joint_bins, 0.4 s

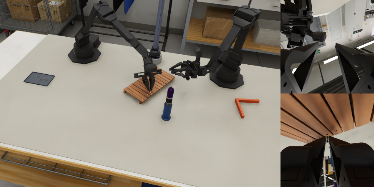R joints 68 32 86 -37 37 -116, 339 32 44, 51 30 -81, -49 87 2, 6. L joints 35 0 141 138 59 10, 333 134 196, 34 -94 1, 91 33 26, 36. Camera 1261 138 887, -72 -12 -69, -21 98 4

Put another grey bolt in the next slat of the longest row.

129 130 130 124 126 133 6 128 128 128 128 128 128 137
